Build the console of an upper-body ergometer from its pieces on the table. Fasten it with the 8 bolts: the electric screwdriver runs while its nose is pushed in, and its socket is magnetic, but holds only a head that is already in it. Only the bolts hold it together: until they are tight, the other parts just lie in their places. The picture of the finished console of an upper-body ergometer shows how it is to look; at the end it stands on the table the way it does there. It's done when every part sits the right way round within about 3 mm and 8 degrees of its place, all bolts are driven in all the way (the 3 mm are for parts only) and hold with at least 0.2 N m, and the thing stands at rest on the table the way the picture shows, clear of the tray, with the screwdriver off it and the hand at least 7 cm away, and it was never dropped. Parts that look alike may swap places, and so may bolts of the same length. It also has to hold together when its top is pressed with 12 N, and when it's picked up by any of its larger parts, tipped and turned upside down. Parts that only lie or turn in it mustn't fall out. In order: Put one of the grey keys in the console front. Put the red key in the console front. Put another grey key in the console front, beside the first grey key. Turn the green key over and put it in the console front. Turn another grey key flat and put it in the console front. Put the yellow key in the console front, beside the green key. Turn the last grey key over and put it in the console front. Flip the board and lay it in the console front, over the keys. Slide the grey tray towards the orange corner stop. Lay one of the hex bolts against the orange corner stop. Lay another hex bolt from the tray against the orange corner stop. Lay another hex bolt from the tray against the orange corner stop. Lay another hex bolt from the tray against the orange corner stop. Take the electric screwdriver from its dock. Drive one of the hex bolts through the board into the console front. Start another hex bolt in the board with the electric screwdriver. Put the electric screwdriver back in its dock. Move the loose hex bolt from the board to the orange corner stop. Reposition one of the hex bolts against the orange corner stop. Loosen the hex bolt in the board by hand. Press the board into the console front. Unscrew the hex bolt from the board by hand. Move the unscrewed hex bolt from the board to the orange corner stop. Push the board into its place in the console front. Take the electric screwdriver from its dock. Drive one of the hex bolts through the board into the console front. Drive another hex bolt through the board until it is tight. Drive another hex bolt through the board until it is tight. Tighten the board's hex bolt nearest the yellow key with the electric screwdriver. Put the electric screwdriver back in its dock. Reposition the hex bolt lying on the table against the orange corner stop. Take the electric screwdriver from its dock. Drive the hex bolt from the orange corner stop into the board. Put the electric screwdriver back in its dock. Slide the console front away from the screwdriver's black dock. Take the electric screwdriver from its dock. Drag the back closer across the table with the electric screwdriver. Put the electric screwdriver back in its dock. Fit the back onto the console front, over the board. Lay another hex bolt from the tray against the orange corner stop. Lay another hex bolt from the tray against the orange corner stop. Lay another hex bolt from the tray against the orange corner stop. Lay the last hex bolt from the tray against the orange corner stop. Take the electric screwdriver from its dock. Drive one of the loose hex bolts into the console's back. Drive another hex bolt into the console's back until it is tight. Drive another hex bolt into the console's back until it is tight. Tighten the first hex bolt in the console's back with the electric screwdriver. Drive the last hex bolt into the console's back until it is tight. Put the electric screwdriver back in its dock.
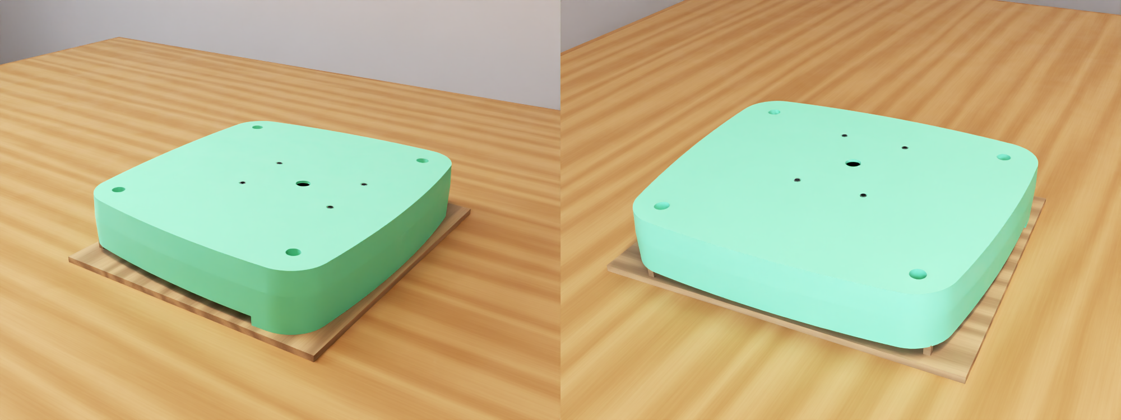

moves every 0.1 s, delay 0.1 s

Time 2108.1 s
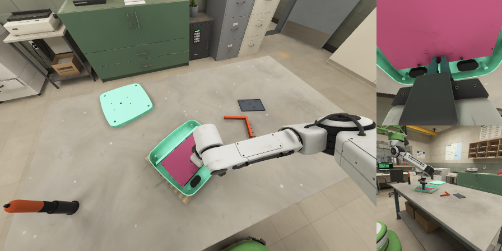C556 R513645295500600500569501572011e598573292 E480556

hold
hold
hold
hold
hold
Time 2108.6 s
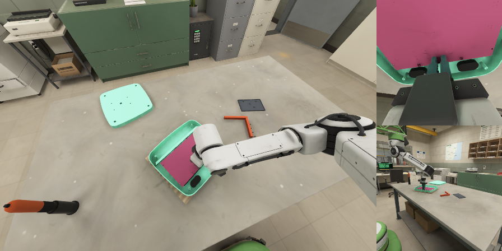C556 R513645295500600500569501572011e598573292 E480556

hold
hold
hold
R500500501
hold
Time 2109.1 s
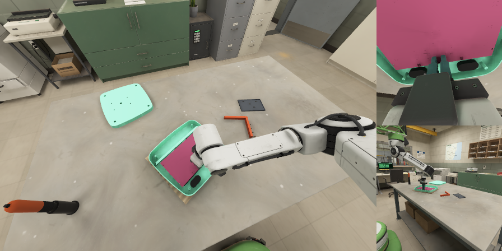C556 R513645295500600500569501573011e598573292 E480556

hold
hold
hold
hold
hold
